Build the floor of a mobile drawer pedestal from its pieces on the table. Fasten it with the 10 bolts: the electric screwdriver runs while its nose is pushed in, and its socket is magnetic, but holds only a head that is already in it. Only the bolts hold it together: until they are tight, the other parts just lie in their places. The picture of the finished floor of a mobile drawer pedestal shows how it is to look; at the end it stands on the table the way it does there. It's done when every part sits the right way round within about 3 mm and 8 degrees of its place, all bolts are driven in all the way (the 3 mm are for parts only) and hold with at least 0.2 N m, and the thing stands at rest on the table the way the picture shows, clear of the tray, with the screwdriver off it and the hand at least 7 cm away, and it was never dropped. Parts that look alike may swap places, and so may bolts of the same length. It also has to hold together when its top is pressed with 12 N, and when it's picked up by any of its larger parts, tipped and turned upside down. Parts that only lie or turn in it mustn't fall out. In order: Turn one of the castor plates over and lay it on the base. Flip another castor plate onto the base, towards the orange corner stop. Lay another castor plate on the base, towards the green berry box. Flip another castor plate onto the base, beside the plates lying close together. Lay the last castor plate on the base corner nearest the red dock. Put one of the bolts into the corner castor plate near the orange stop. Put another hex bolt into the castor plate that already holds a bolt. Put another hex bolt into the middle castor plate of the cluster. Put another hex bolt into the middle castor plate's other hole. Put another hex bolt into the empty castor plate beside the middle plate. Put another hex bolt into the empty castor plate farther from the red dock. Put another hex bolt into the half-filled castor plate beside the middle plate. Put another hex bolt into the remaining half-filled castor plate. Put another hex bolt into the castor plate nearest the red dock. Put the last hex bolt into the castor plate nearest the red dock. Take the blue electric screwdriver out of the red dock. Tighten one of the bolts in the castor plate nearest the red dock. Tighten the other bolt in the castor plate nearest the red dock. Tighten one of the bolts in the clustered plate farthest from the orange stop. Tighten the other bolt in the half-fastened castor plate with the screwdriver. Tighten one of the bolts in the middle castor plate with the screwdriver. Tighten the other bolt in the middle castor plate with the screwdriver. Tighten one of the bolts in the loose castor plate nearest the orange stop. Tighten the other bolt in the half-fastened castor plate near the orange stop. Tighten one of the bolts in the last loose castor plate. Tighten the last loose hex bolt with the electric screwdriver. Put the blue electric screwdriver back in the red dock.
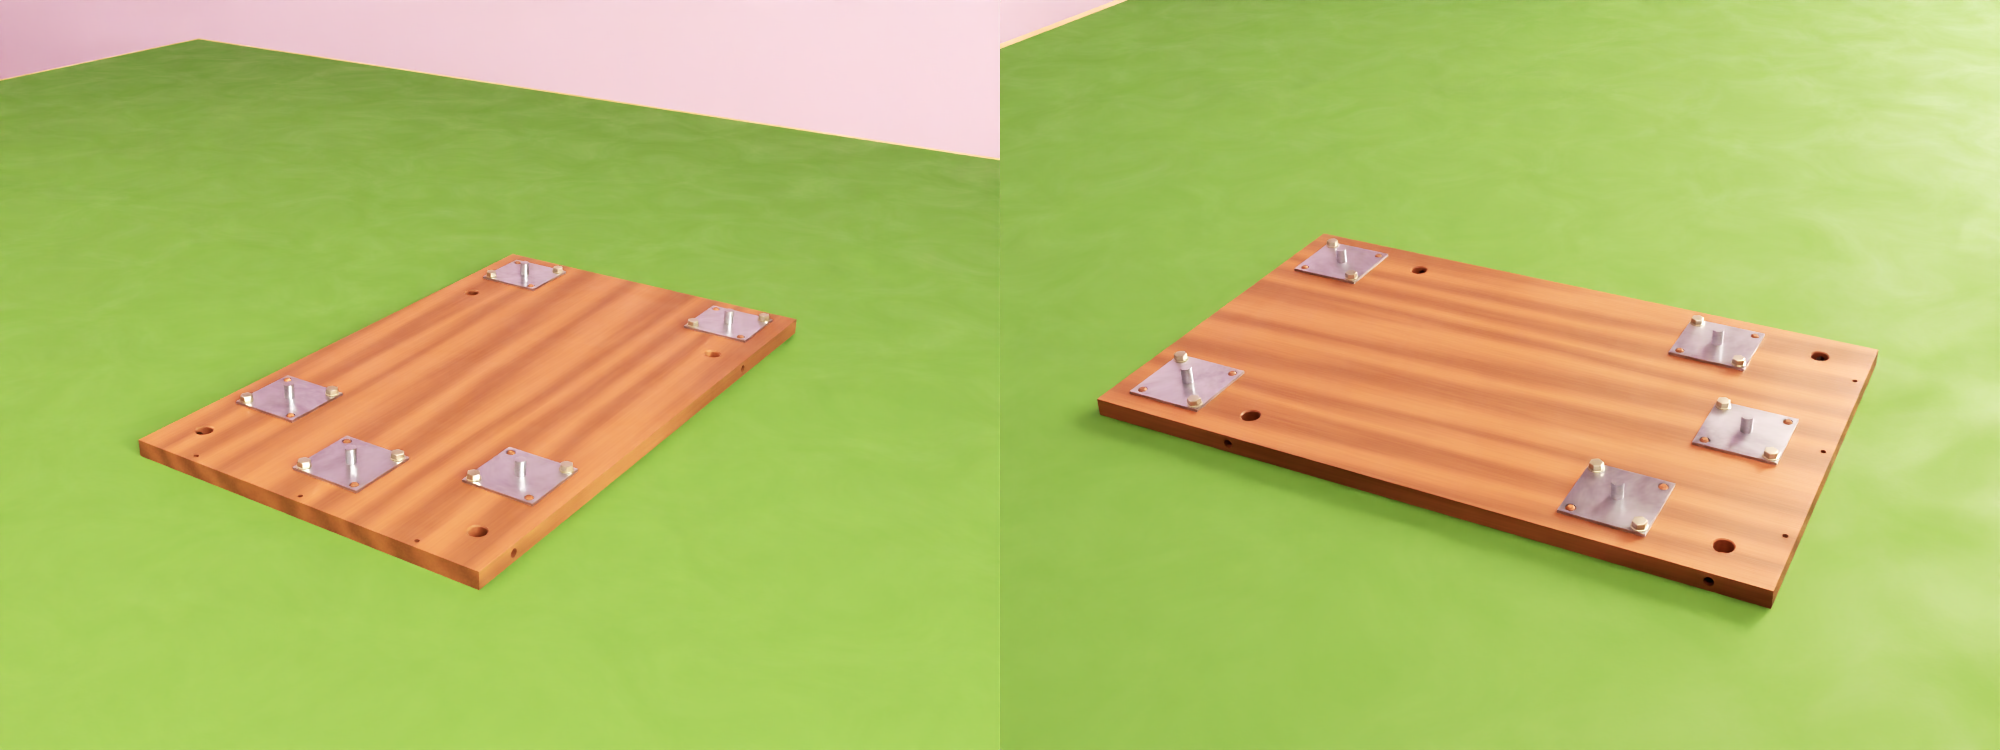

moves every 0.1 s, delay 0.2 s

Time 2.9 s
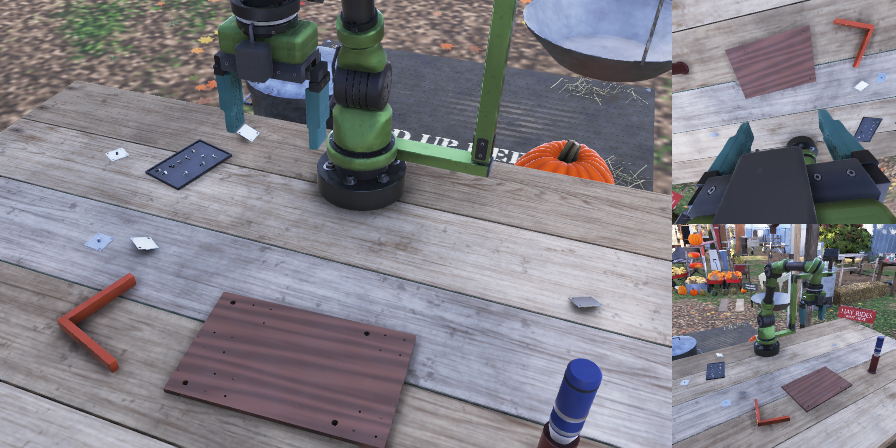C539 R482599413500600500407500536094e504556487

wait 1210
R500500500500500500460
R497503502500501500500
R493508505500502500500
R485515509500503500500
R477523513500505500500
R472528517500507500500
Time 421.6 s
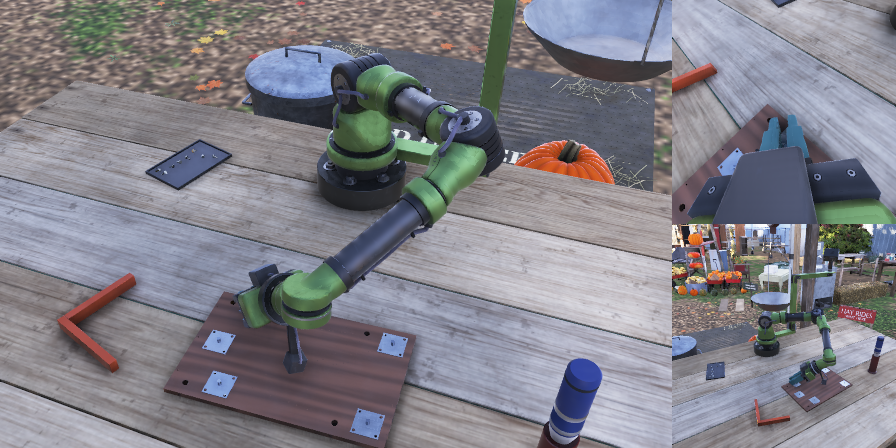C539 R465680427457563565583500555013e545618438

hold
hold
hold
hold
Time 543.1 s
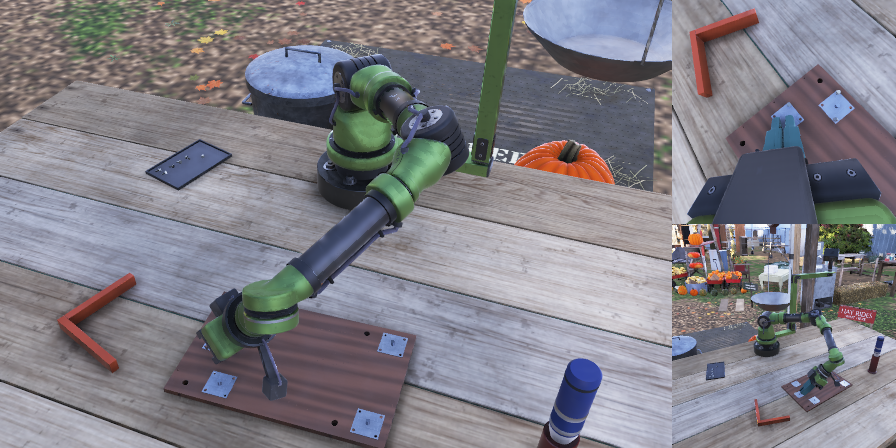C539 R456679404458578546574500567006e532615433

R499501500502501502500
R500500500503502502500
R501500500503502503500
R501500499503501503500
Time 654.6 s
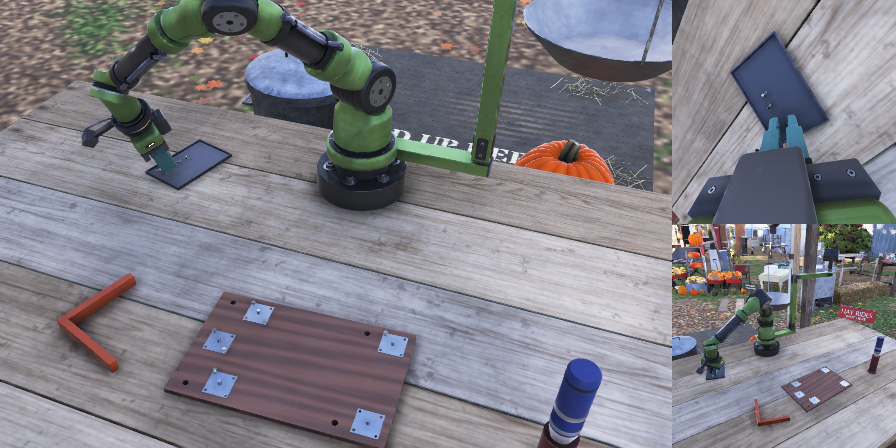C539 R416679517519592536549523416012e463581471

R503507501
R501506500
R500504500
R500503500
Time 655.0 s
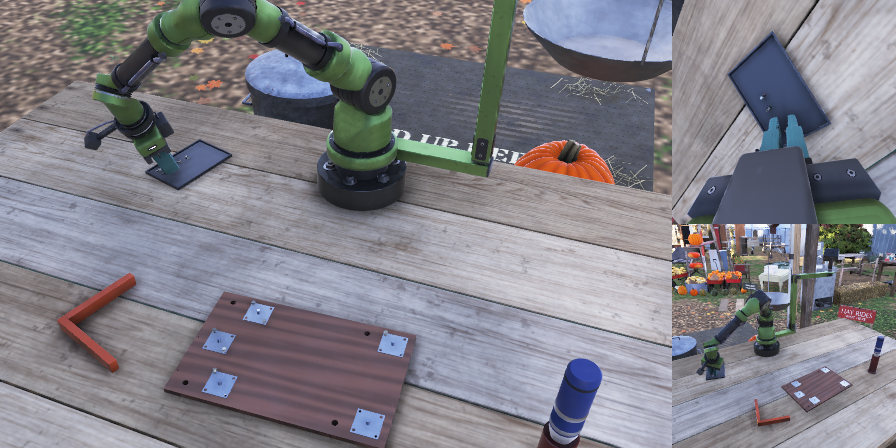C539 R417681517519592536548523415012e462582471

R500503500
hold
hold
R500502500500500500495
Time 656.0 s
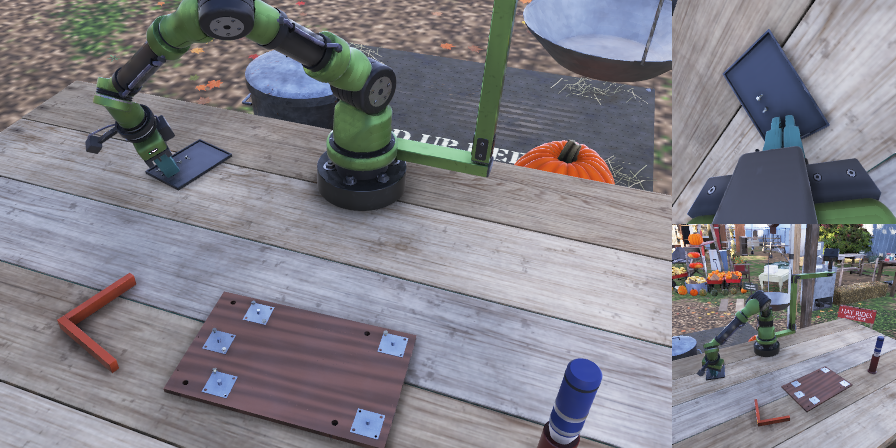C539 R417682517519592535548522415006e462582470

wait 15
R499499502
R500493502
R502485497500497500500
R504478486500491500500
R505480473500484500500
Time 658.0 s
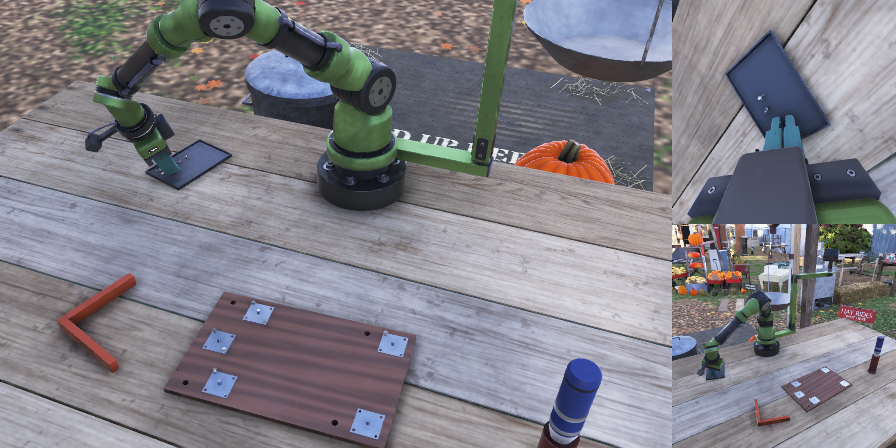C539 R417681517519592535548523415006e462582471

R508489461500477500500
R510497453500472500500e533485491
R511498451500471500500
R511498450500471500500
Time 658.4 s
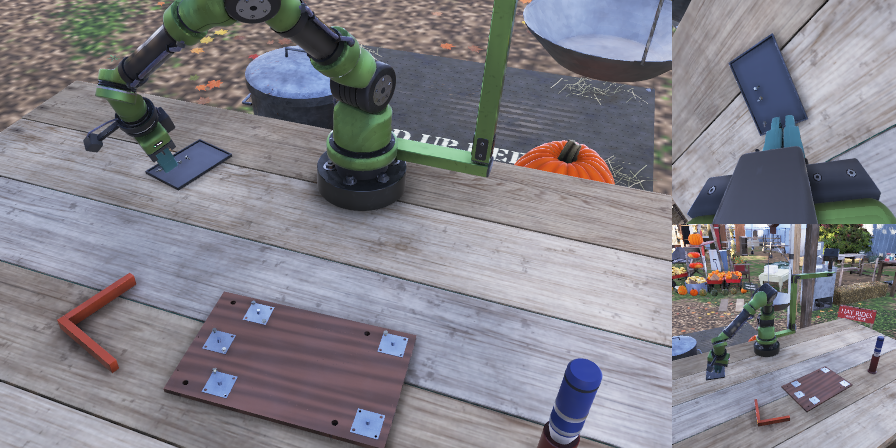C539 R419674507511592538565523428006e473575468

R511500449500471500500
R510501449500471500500
R509501450500472499500
R509500451500472499500
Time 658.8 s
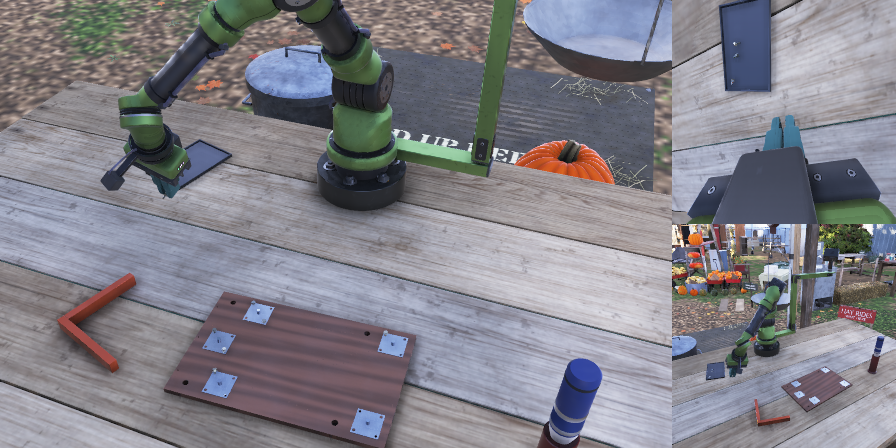C539 R424673485493592539590523462006e487570465

R510501451500471500500
R511501450500471500500
R511501449500471500500
R510500448499471500500
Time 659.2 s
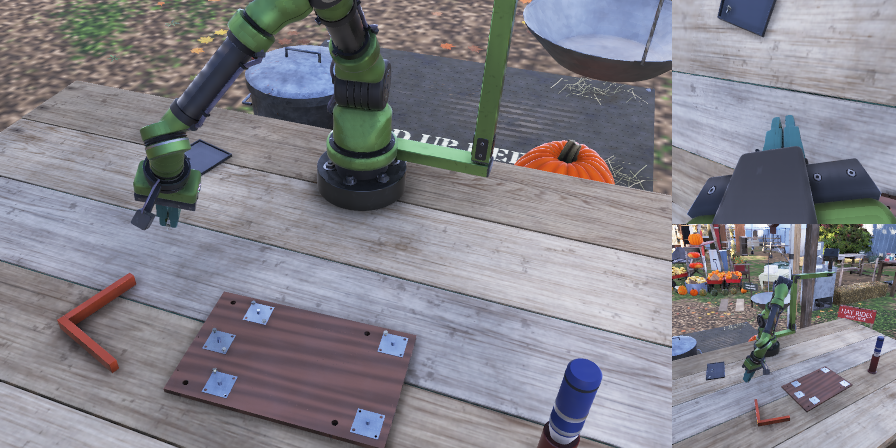C539 R428674464478591534597523503006e495568463

R509500448499471500500
R510499449500471500500
R511500450500472500500e502501498
R512501449500471500500
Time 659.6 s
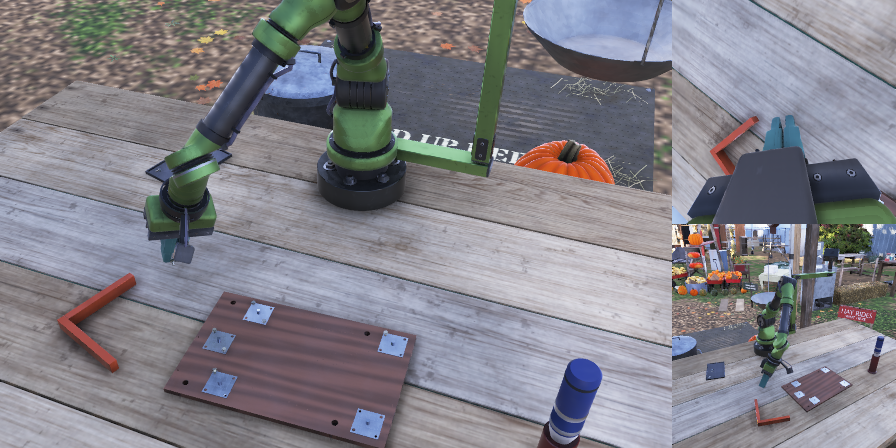C539 R432674442466592521587523543006e500569461

R511502449499471500500
R512501449499472500500
R512499450500473500500
R511501456500476500500
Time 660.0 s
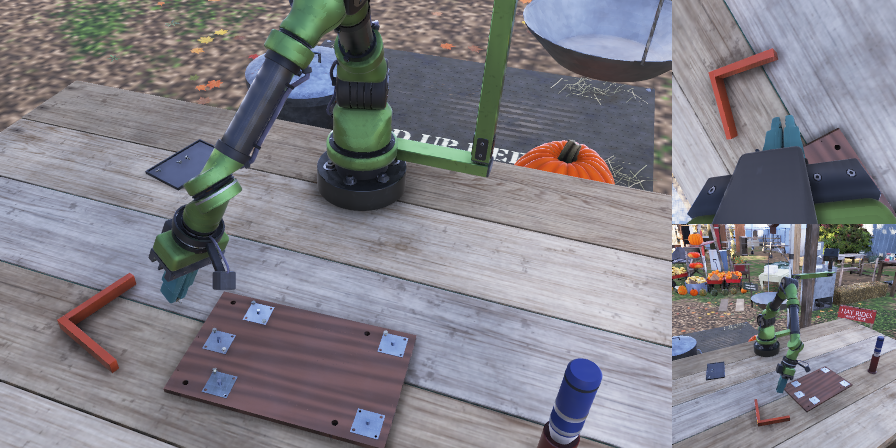C539 R437674420460591505561523576006e501570459

R508509468500483500500
R504513481499490500500
R501512492
R500508498
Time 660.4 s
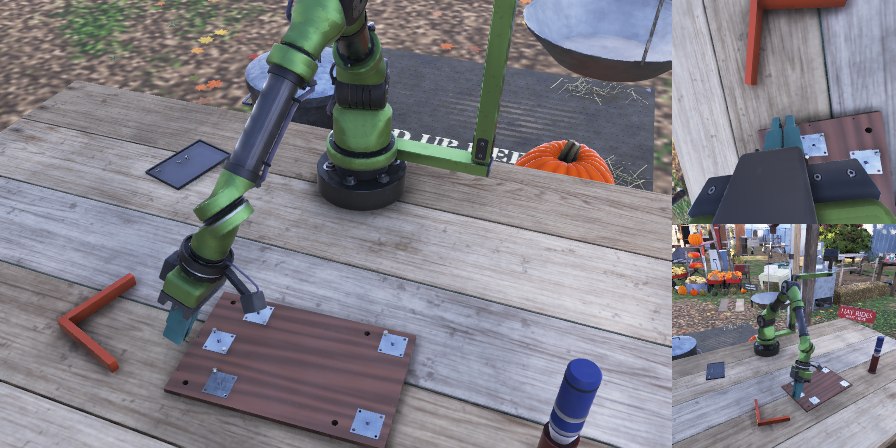C539 R442675402460591492533522592006e499573456

R500504500
hold
hold
hold
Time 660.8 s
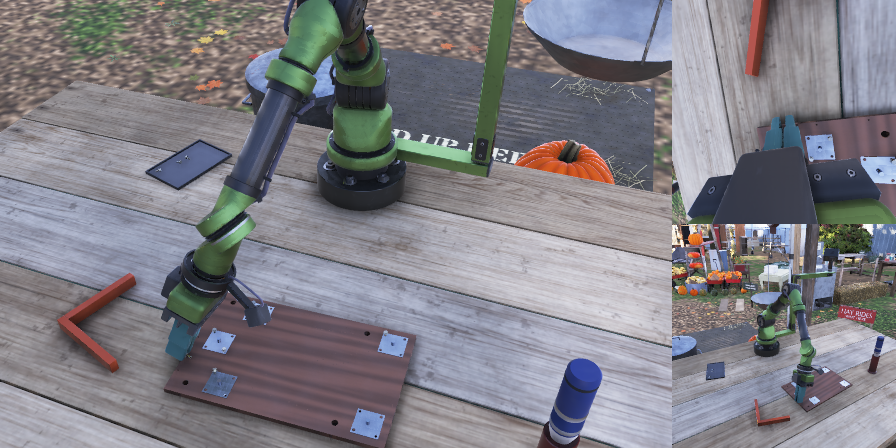C539 R442679400461591490529523593006e499575453

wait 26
R499501500
R499504500
R498505500
R498505501
R498504501500500500511
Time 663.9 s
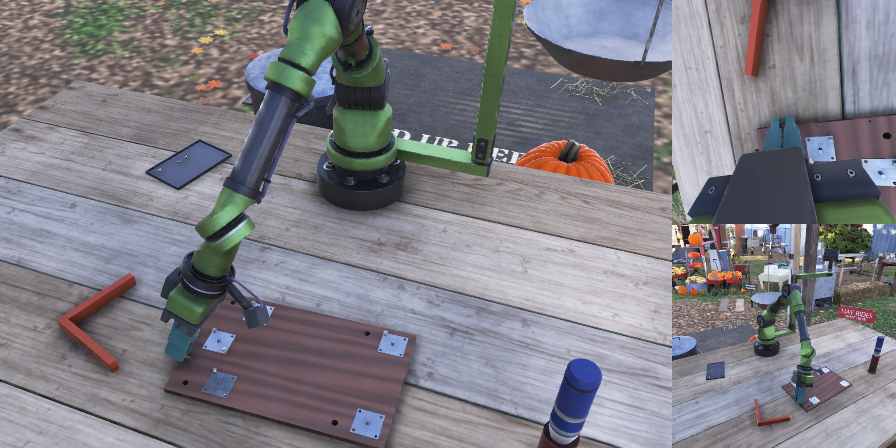C539 R442680400461591490529523593006e498576453

hold
hold
hold
R500502503501500498500
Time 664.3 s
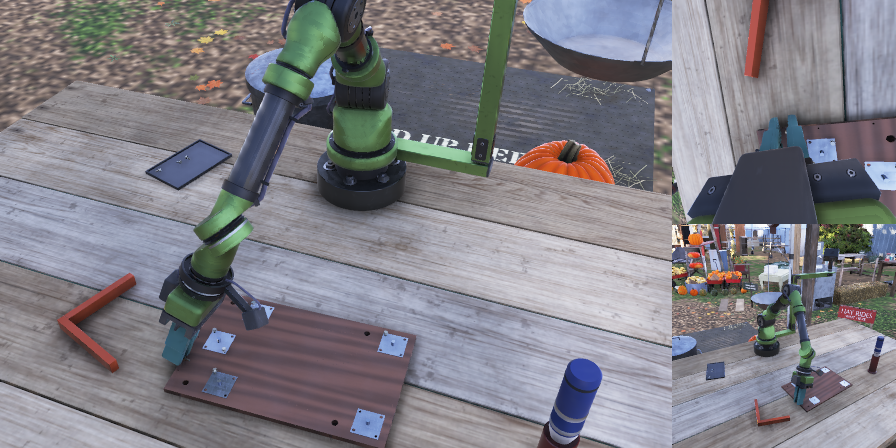C539 R441681399461591489529524593017e498576453

R499500503501500496500
R499499502500500491500
R499500500499500485500
R500502499499499478500
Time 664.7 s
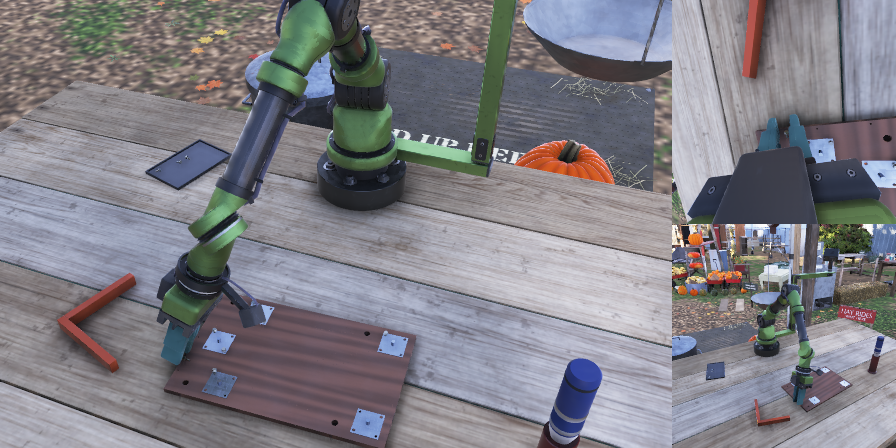C539 R441681400465593490530522593017e496576453

R500503499499498472500
R500502499498497470500
R501502499498497471500
R501502499498496475500
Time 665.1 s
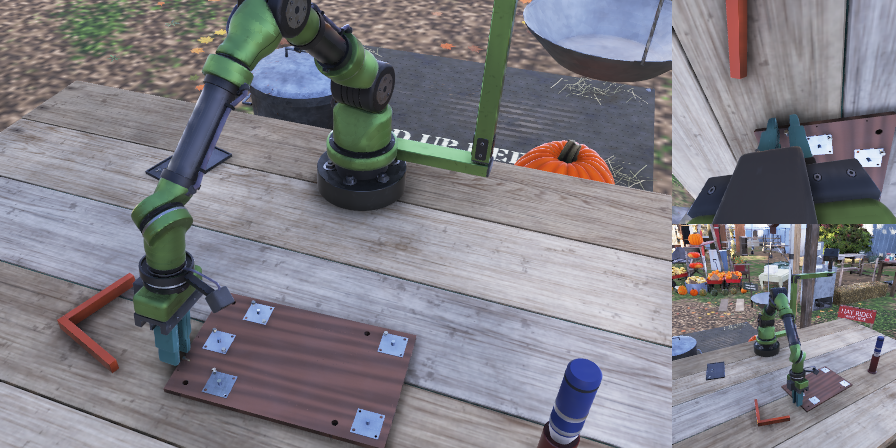C539 R441681400498599488535512593017e480578459

R501502499499496480500
R501501500499497485500
R501502500500498490500
R500502500500499495500
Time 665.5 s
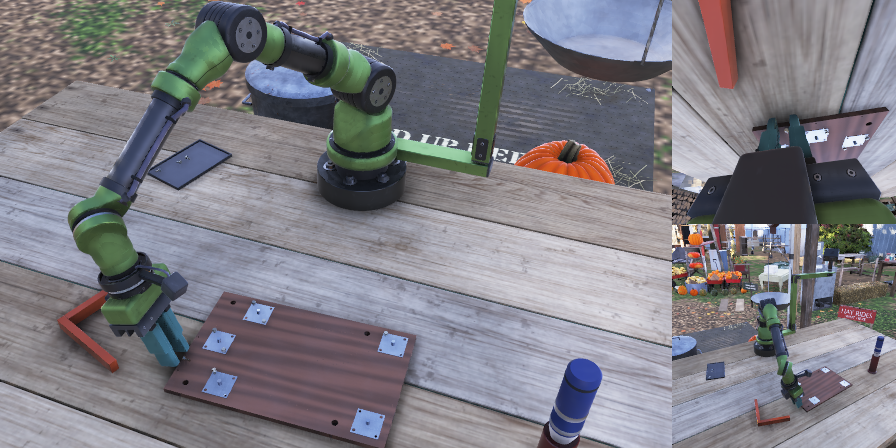C539 R441682399531594487532502595017e464588461

R501501500500500498500
hold
R500500500
hold
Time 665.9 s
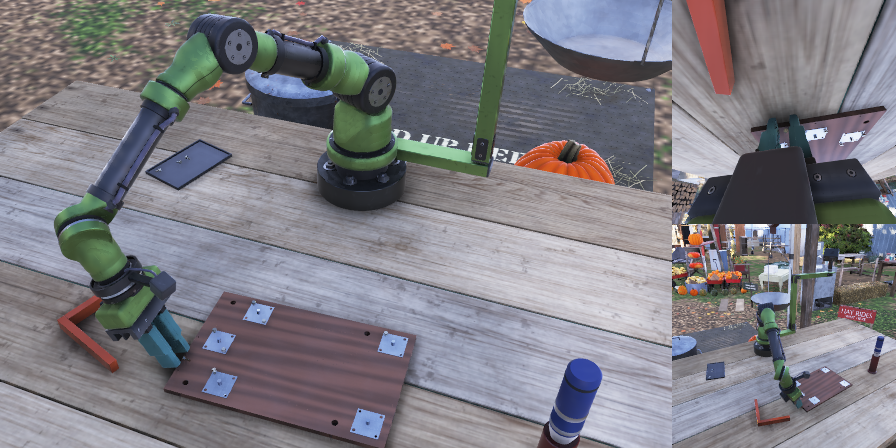C539 R442683400538591487531500595017e461592461

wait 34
R500498500501500503500
R500495499502500507500
R501492500504500511500
R500490501505500514500
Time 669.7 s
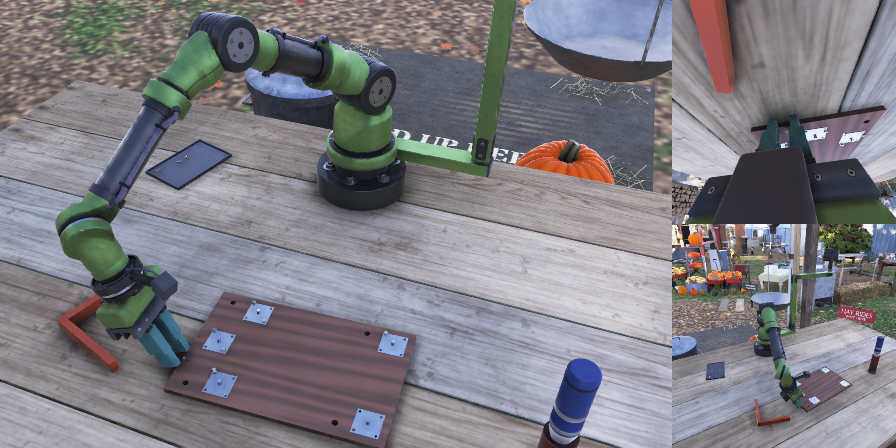C539 R442682399535593488531500595017e461592461

R500491501504500513500
R500494500502500509500
R500497500501500504500
R500499500501500501500
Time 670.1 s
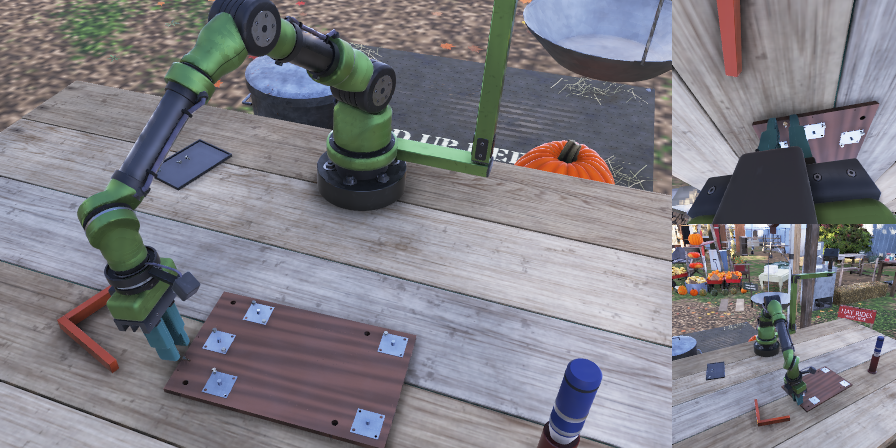C539 R442678400518598493531500595017e469585459

hold
hold
hold
hold
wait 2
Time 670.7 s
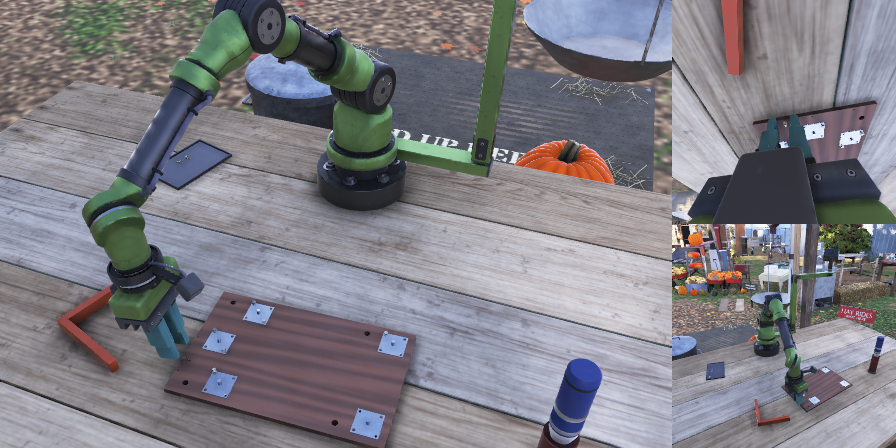C539 R442678400516599495531500595017e471584459

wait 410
R500499500500500501500
R500496500501500503500
R500493500502500507495
R500494500505500515500
R501496499507500521500
R502501499507500522506
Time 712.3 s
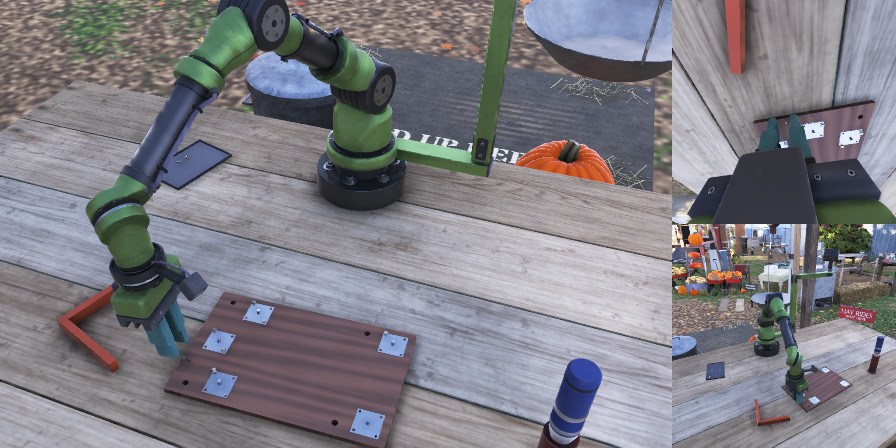C539 R442677400511599496531500595017e473582459

R501505499506501518500e523499488
R501508499504501510500
R501509500501500503500
R501506501
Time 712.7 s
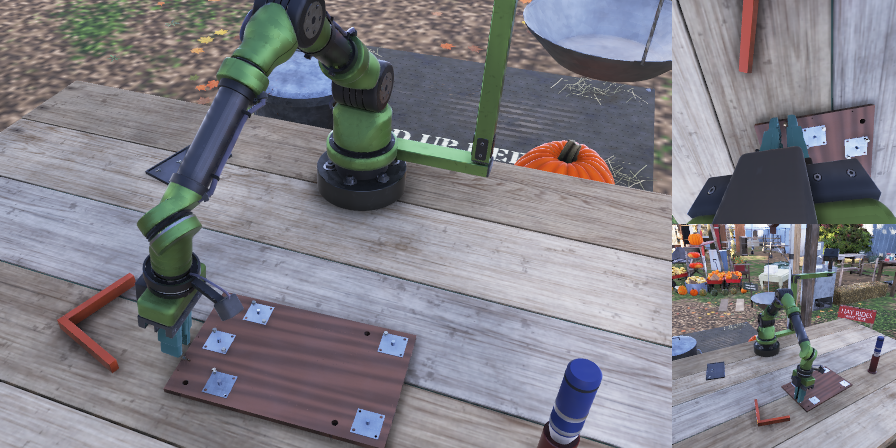C539 R442677399483598505532501595013e485579454

hold
hold
hold
hold
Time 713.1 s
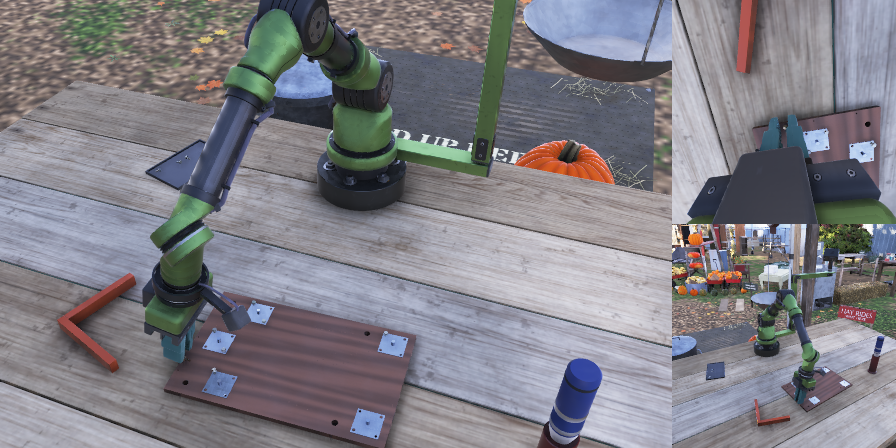C539 R442679400480598506532501595013e486580453

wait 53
R500501500
R499503500
R498505500500499500500
R499506500
R500506500
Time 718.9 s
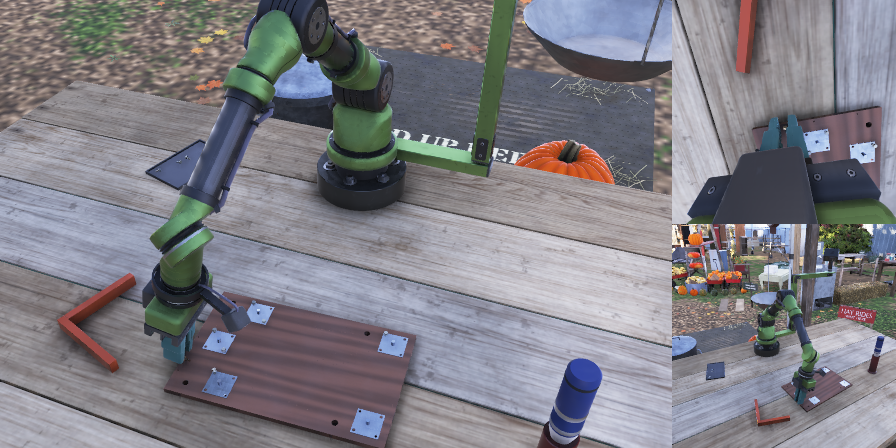C539 R442680400480598506532500595013e486580453

R500505500
hold
hold
R500500500500500500495
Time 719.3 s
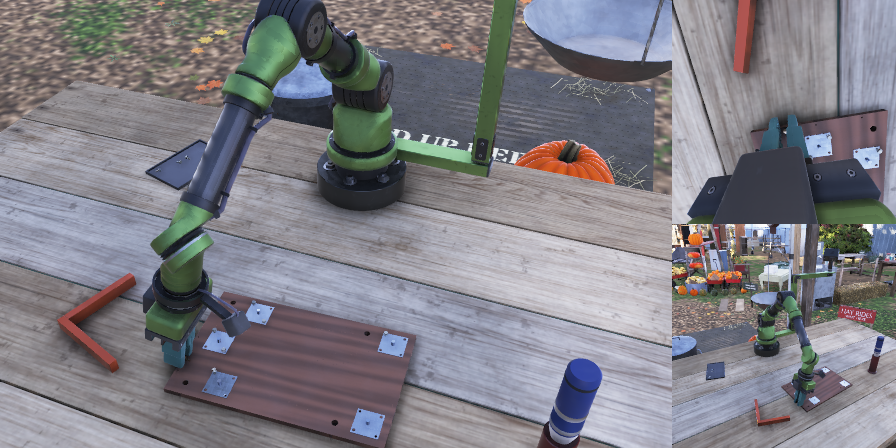C539 R442682400480598506531500595013e485582452

hold
hold
hold
hold
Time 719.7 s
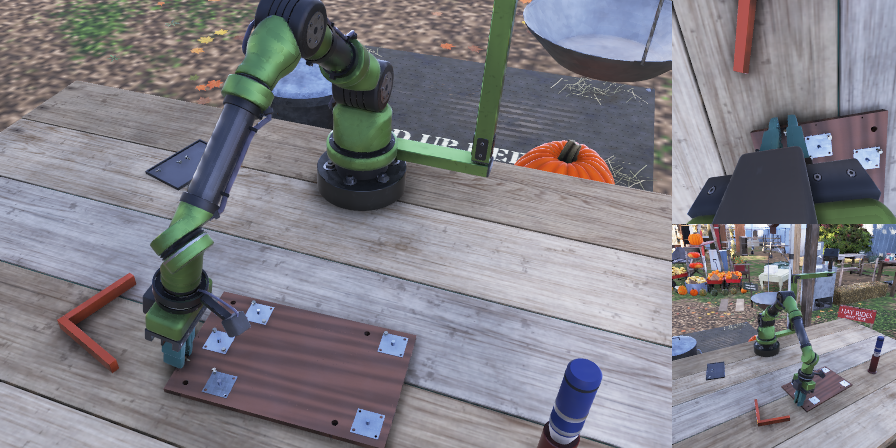C539 R442682399480598506531501595013e485582452

hold
hold
hold
hold
